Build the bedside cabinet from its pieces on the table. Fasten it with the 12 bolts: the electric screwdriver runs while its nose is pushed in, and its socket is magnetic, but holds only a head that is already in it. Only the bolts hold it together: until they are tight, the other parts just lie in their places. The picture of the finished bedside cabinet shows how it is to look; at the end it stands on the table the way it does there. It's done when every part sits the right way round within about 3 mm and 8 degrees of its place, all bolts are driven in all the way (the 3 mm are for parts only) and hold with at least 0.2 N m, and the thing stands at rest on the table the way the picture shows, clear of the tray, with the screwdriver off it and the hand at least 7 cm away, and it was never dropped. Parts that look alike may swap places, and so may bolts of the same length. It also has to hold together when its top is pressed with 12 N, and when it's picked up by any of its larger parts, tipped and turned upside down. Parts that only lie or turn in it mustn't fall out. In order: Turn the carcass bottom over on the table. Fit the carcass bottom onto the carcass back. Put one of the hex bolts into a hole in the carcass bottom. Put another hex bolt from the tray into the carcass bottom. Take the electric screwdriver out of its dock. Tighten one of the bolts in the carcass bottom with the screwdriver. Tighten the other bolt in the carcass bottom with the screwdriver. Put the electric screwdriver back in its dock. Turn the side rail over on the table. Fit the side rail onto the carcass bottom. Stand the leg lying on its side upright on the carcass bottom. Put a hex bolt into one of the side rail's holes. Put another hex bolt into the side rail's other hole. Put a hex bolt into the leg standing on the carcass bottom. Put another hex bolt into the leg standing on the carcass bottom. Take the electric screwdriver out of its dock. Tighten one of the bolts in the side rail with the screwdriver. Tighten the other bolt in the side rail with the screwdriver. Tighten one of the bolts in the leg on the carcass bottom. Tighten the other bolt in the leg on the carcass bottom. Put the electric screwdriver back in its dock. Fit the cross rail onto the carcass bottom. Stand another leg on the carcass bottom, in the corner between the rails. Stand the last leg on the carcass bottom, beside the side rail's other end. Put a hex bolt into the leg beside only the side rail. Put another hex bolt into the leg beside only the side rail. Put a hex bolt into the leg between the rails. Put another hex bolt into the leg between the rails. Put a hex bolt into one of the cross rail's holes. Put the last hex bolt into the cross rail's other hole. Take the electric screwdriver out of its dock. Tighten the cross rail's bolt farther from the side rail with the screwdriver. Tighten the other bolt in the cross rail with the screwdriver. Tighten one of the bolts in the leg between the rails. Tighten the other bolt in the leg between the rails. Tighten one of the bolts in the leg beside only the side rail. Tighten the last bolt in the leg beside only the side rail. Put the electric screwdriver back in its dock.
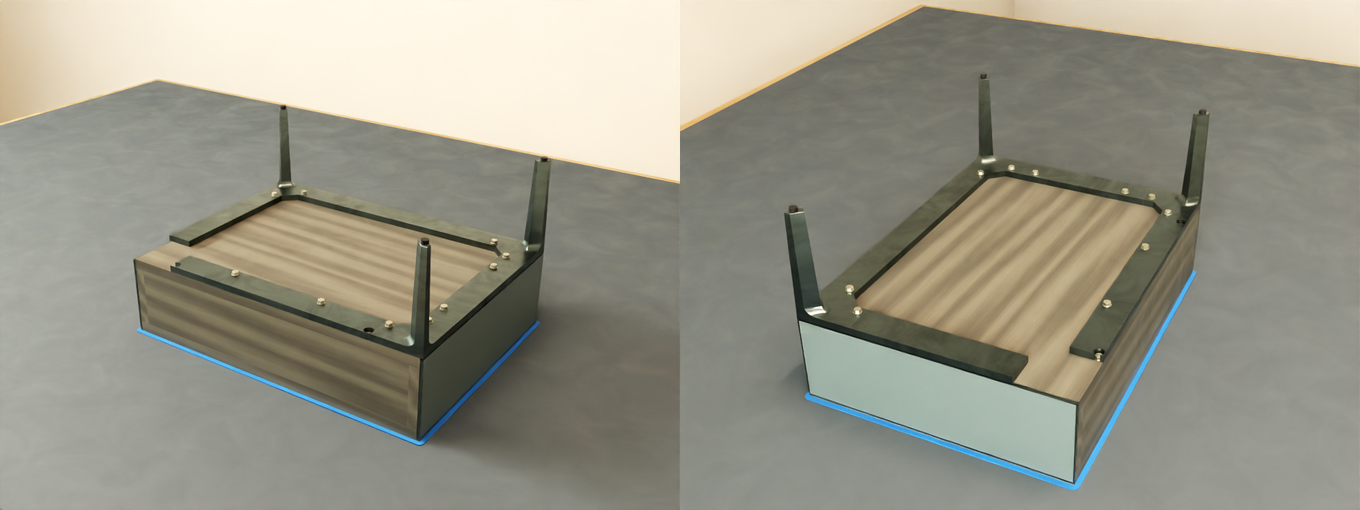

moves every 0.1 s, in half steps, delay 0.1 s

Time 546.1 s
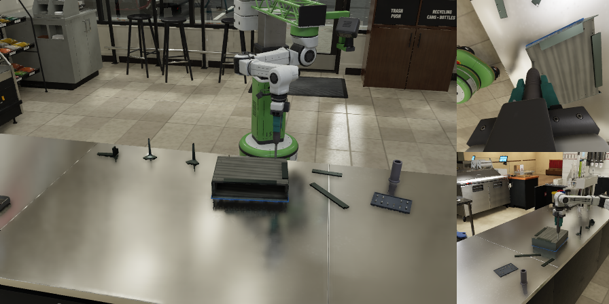C527 R552688671500600499468499405033e519638750

R499518502
R500518500
hold
hold
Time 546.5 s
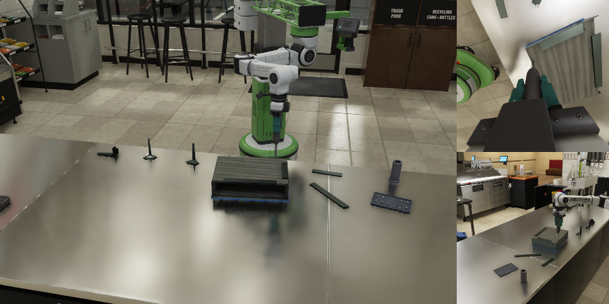C527 R552688671501600499468499405033e519638750

hold
hold
hold
hold
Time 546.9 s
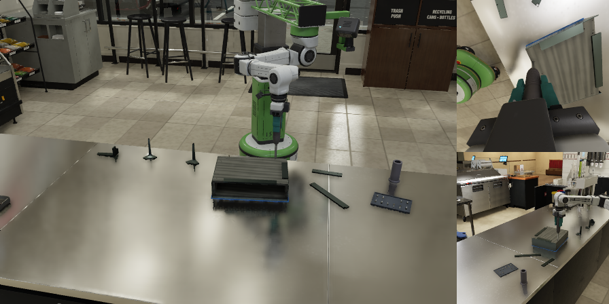C527 R552688671501600499468500405033e519638750

hold
hold
hold
hold
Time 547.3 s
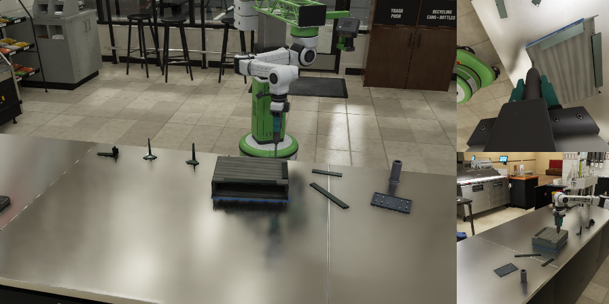C527 R552688671501600499468500405033e519638750

hold
R500514500
R500506500
R502496501
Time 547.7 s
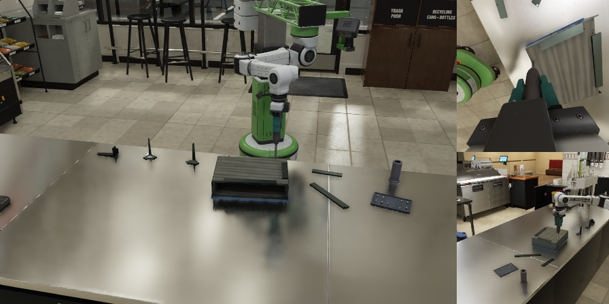C527 R552688671501600499468500405033e519638750

R502486501
R501484502
R501480504
R499484504
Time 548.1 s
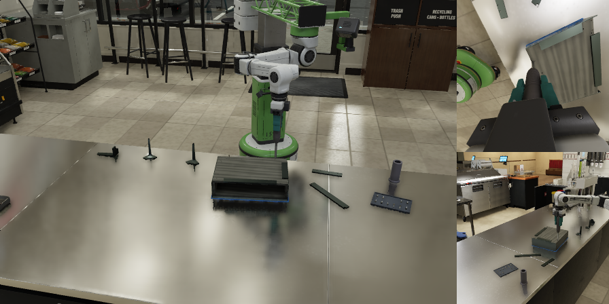C527 R552686671500600499468500405033e519637750

hold
R500496500
hold
hold
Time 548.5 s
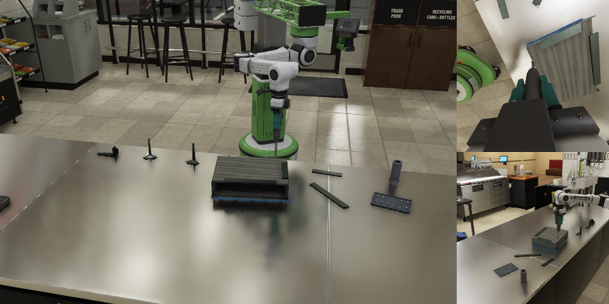C527 R552684671501600500468500405033e519636750

hold
hold
hold
hold
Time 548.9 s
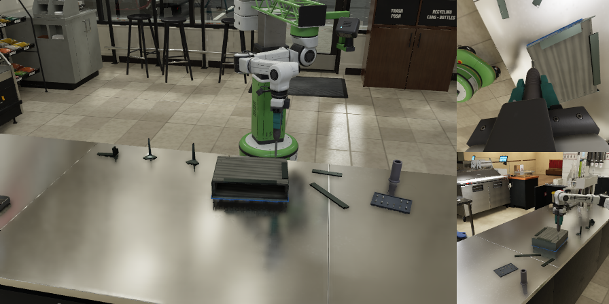C527 R552684671500600499468500405033e519636750

hold
hold
hold
hold
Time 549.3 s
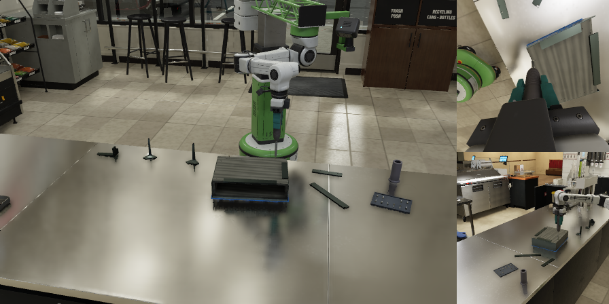C527 R552684671500600499468500405033e519636750

hold
hold
hold
hold
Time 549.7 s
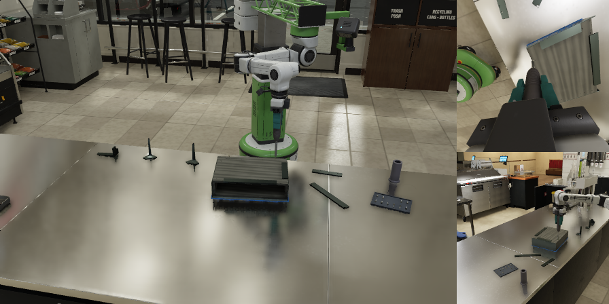C527 R552684671500600499468500405033e519636750

hold
hold
hold
hold
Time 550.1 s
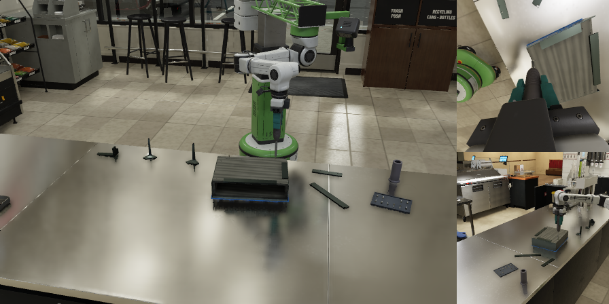C527 R552684671500600499468500405033e519636750

hold
hold
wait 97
R498494501
R485488500500502500500
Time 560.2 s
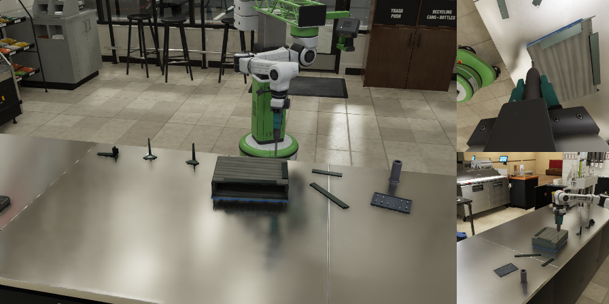C527 R552684671500600499468500405033e519636750

R468482502500506500500
R443480503500512500500
R419482507500516500500e484488529
R402484511500518500500
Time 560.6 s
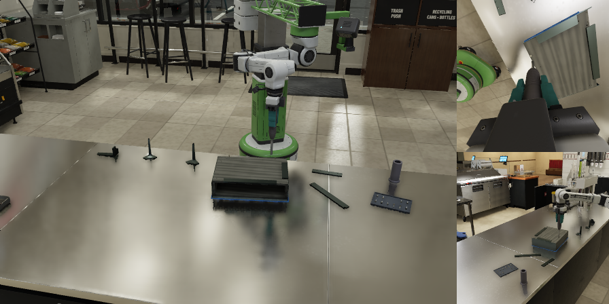C527 R545681672501600499463500407033e518635752

R397484512500520500500
R398486508500520500500e488490522
R400488508500520500500
R404488509499520502500
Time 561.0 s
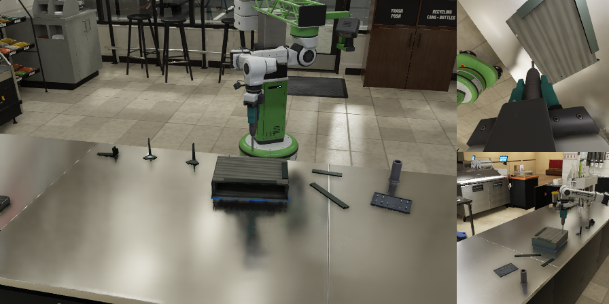C527 R523678673501600500450500413033e514633758

R412488512499518502500
R431484508498512501500e498488506
R455490506500508500500
R474494503500506500500
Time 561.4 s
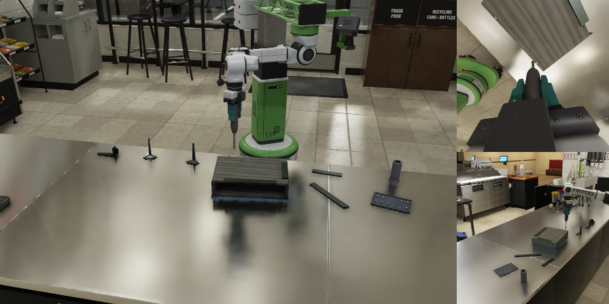C527 R505676675501600499440499420033e513631760

R485494502
hold
hold
hold
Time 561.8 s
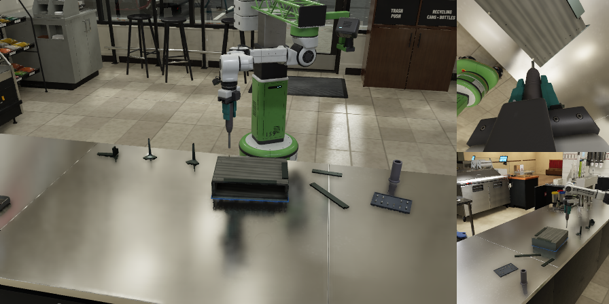C527 R501676676501600499437500422033e513631761

R500498500
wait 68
R500500500
R499510498
R499522496
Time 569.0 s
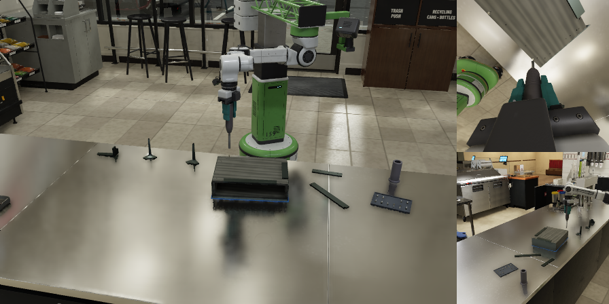C527 R501676676501600499437499422033e513631760

R499526498
R498522501
R499516502
R502512501
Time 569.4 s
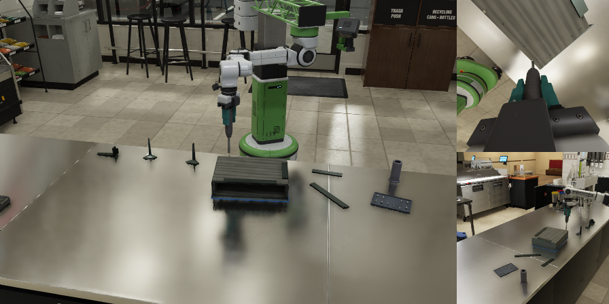C527 R500682675501600499437500422033e513635760

hold
hold
hold
hold
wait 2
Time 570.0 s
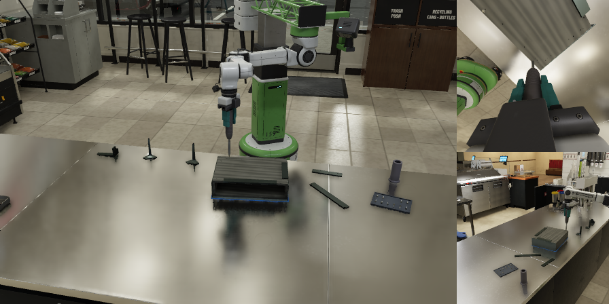C527 R501683675501600499437500422033e513636760

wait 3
R499500502
R499500504e499494504
R499502502
R500500500
R500502500
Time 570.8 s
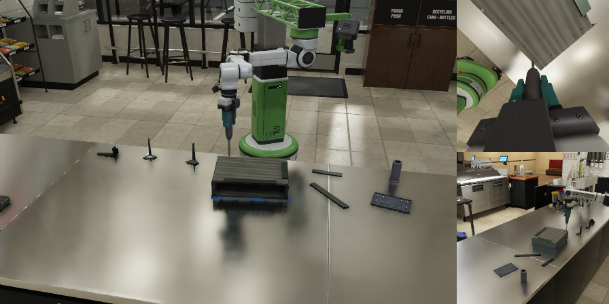C527 R500684676501600499437499422033e513635761

R500504500
R500504500
R500506500
R501508502
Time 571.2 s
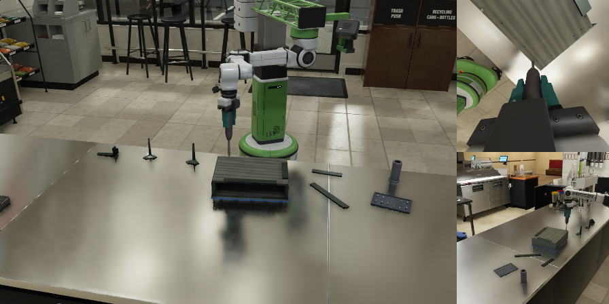C527 R500685676501600499437500422033e513636761

R501510502
R499512502
R499512502
R500512500
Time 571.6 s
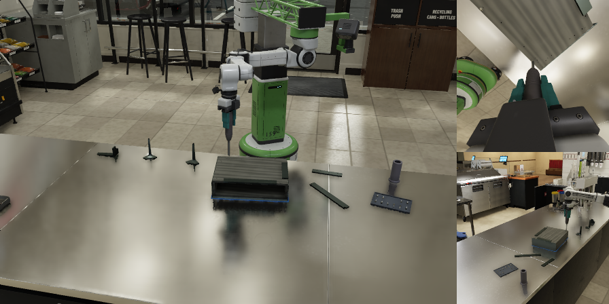C527 R500685676500600499438499422033e513636761

R501514498
R500516500
hold
hold
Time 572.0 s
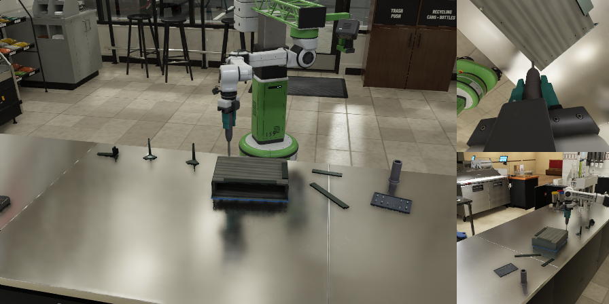C527 R500686676501600499438500422033e513637761

hold
hold
hold
R500512500
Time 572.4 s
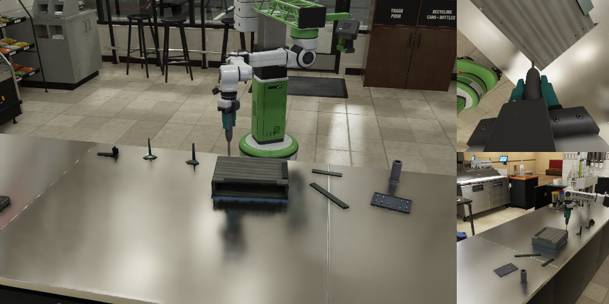C527 R500686676501600499438500422033e513637761

hold
hold
R499512502
hold
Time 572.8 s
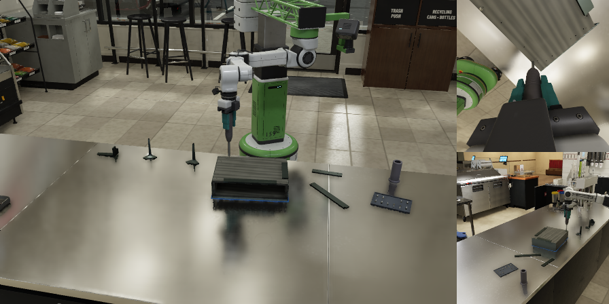C527 R500687676501600499438500422033e513637761

hold
R500512500
hold
R500512500
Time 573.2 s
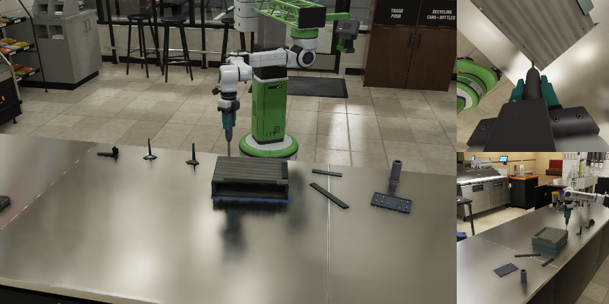C527 R500687676501600499438500422033e513637761

hold
R500512500
hold
R501512498
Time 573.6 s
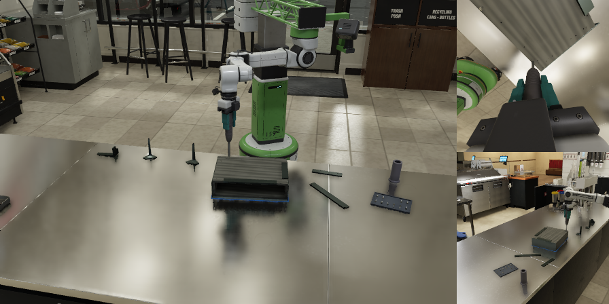C527 R500687676501600499438500422033e513637761

hold
hold
R500512500
hold
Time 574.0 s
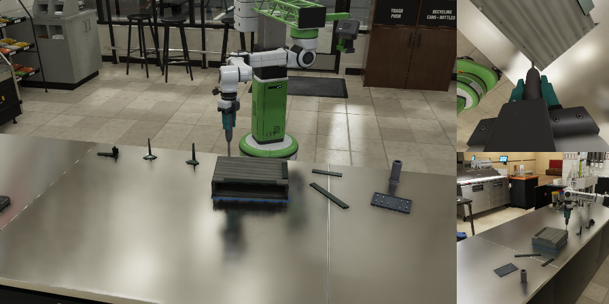C527 R500687676501600499438500422033e513637760

R502514501
hold
hold
hold
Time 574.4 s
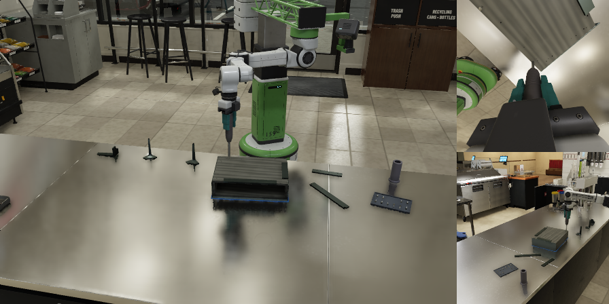C527 R500687676500600499438500422033e513637761

hold
hold
hold
R499512502
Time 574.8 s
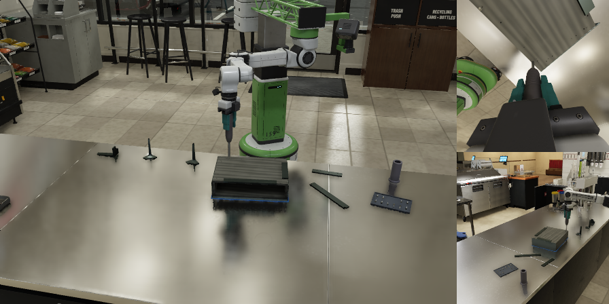C527 R500687676500600499438500422033e513637761

R499514502
hold
hold
hold
